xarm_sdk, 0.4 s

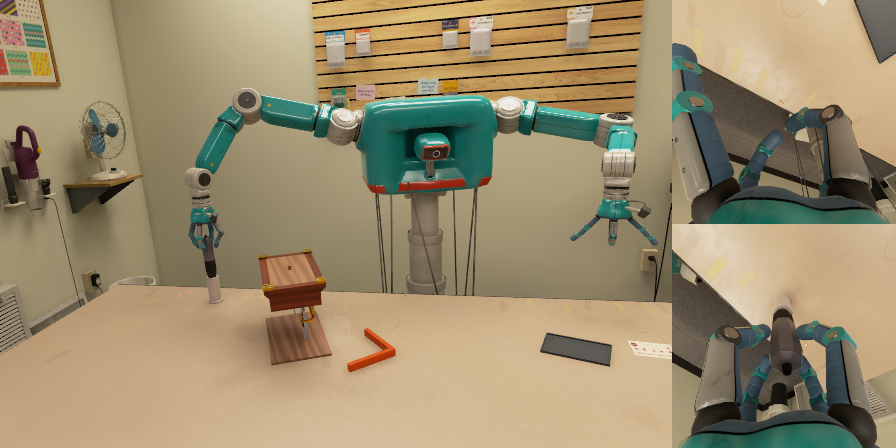R 160 -744 198, 2 -1 -100, -17 -98 1, 41, tips 0 -28 123, 27 0 123, 0 27 123, -26 0 123. L 454 403 201, 0 0 -100, 87 -50 0, 9, tips 0 11 111, 96 0 109, 0 -11 111, -92 0 112. Base. Camera 1636 -368 643, -96 3 -27, 5 100 -7
right.set_servo_cartesian([159.8, -744.0, 198.4, 179.6, -1.1, -10.0])
right.set_gripper_position(280)
right.move_thumb(0.0, -28.2, 122.7)
right.move_index(26.6, 0.0, 122.8)
right.move_middle(0.0, 26.7, 123.3)
right.move_ring(-25.6, 0.0, 122.9)
left.set_servo_cartesian([454.4, 402.9, 201.0, 179.9, -0.2, 60.0])
left.set_gripper_position(58)
left.move_thumb(0.0, 11.0, 111.3)
left.move_index(95.7, 0.0, 108.7)
left.move_middle(0.0, -11.1, 111.3)
left.move_ring(-92.3, 0.0, 111.9)
base.move(0.0, 0.0, 0.0)

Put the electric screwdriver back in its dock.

right.set_servo_cartesian([159.7, -745.0, 264.2, 179.7, -0.9, -10.0])
right.set_gripper_position(469)
right.move_thumb(0.0, -41.7, 123.5)
right.move_index(42.8, 0.0, 122.9)
right.move_middle(0.0, 41.5, 123.5)
right.move_ring(-42.4, 0.0, 122.9)
left.set_servo_cartesian([454.4, 402.7, 201.1, 179.9, -0.2, 60.0])
left.set_gripper_position(60)
left.move_thumb(0.0, 11.1, 111.6)
left.move_index(95.6, 0.0, 108.6)
left.move_middle(0.0, -11.2, 111.3)
left.move_ring(-96.3, 0.0, 108.0)
